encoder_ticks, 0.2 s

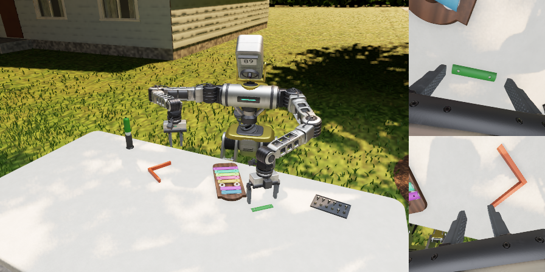R joints 91 79 -84 122 -86 95 25, 349 -329 153, 0 0 -100, 31 -95 0, 40. L joints 84 19 -95 61 -91 81 73, 558 120 46, 0 0 -100, -50 87 0, 110. Torso joints 336. Base. Camera 1617 146 835, -87 -23 -43, -24 97 -2
3078,2949,1095,3436,1065,3132,2334,40,3008,2263,962,2747,1014,2970,2877,110,336,0,0,2048

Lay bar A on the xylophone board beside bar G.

3079,2951,1096,3438,1065,3136,2334,40,2995,2247,961,2699,1008,2955,2852,110,336,0,0,2048
